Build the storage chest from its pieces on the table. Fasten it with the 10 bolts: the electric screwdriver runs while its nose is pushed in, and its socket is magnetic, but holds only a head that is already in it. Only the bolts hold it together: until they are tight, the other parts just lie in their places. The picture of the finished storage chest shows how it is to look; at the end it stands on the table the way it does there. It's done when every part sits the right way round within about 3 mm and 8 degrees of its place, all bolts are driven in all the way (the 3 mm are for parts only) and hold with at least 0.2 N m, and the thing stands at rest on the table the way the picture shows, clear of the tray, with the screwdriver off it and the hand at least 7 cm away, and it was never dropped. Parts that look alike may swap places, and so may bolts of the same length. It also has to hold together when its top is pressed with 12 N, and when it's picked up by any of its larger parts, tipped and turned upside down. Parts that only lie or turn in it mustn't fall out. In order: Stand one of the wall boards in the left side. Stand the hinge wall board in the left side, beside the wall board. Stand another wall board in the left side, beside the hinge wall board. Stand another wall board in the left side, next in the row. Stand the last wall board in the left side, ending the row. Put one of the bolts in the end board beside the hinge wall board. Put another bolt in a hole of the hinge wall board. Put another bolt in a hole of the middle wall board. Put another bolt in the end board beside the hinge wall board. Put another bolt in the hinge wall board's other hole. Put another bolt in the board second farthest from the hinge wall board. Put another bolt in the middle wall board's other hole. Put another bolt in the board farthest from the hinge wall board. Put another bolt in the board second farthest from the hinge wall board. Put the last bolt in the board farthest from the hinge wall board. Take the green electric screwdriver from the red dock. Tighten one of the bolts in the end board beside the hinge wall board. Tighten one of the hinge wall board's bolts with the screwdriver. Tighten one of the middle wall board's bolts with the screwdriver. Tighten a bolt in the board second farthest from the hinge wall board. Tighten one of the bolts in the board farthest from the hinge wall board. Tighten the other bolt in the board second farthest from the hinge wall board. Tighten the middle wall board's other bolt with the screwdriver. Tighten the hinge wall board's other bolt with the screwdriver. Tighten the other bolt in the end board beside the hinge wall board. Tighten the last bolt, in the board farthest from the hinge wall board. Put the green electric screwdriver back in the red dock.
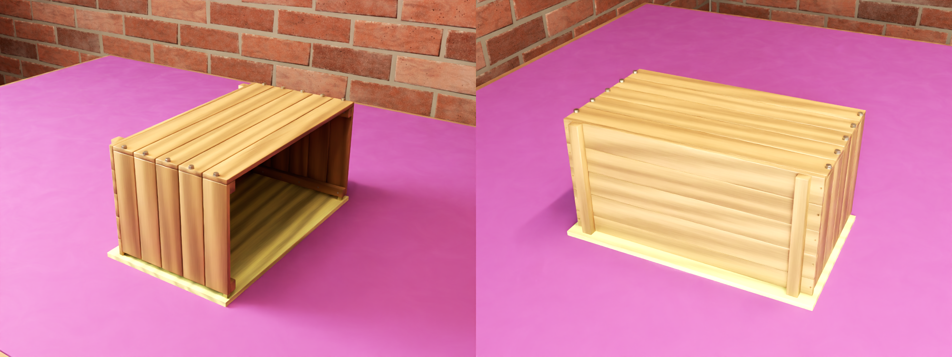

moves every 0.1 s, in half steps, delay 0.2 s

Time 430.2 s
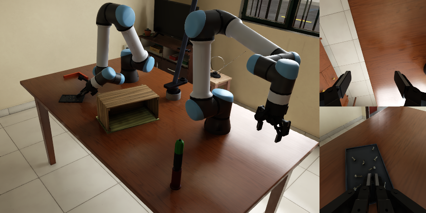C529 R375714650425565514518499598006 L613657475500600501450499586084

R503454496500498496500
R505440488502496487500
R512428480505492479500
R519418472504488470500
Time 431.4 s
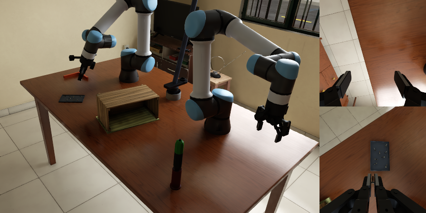C529 R388672630468594509490487599006 L613657475500600501450499586084

R559494408507484455500
R555498408506484458500
R555504408506484458500
R554506411506484458500
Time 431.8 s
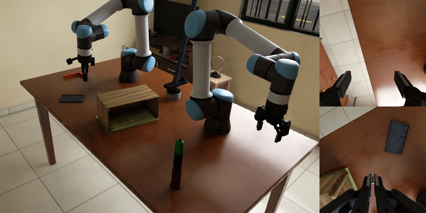C529 R401668612498599513473487595006 L613657475500600501450499586084

R556504410507482455500
R556504410508484457500
R553508414507484459500
R546514429506486465500
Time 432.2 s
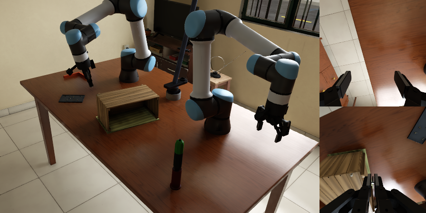C529 R413667593525595520458492590006 L613657475500600501450499586084

R530524451504492475500
R516530471503496485500
R504530486 L500500500
R498522496
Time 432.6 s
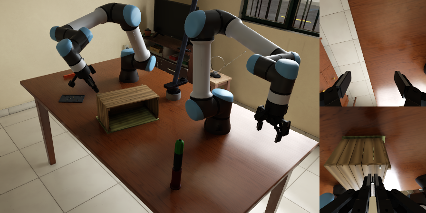C529 R422669580542587526449499586006 L613657475500600501450499586084

hold
R500504500
L500500500
hold
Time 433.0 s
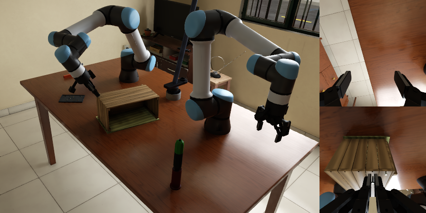C529 R422673579544586527449499586006 L613657475500600501450499586084

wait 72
R499504498
R501508497
R502510499
R500510500
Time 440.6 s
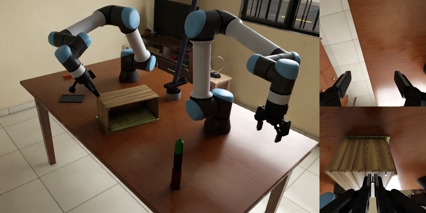C529 R422673579544586527449499586006 L613657475500600501450499586084

R499508498
R499506498
R500504500
R501506502
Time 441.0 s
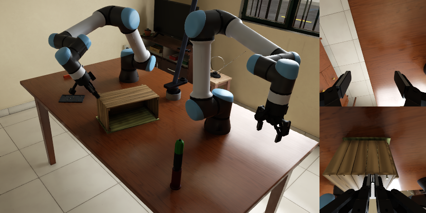C529 R422676578544586527449499586006 L613657475500600501450499586084

R500506500
R500500500
hold
hold
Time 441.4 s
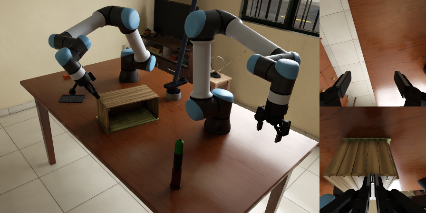C529 R422676578544586527449499586006 L613657475500600501450499586084

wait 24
R501502502
hold
hold
R500502500
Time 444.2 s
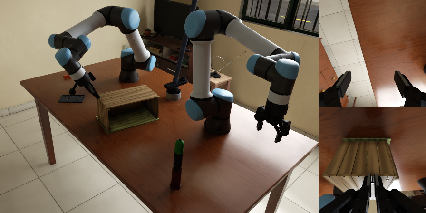C529 R422676579544586527449499586006 L613657475500600501450499586084

R503502501
R501502502
hold
R498502501
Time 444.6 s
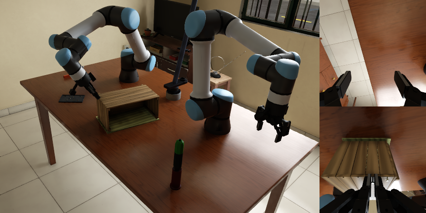C529 R422677579544586527449499586006 L613657475500600501450499586084

hold
R499504498
hold
R502502499
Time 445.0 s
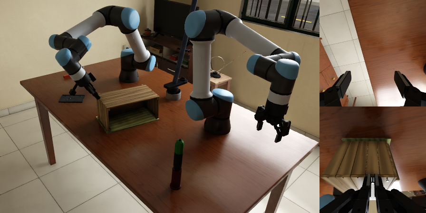C529 R422677579544586527449499586006 L613657475500600501450499586084

R502502499
hold
R501502502
R501502502
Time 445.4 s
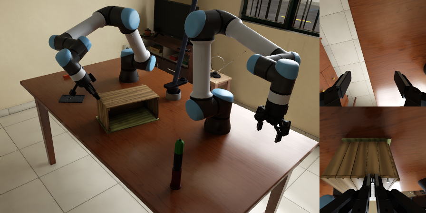C529 R422677579544586527449499586006 L613657475500600501450499586084

R500502500
R500504500
hold
hold
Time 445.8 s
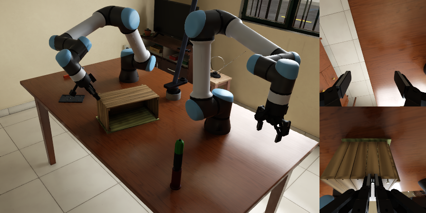C529 R422678579544586527449499586006 L613657475500600501450499586084

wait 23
R500504500500500500514
R500504500500500500508
hold
hold
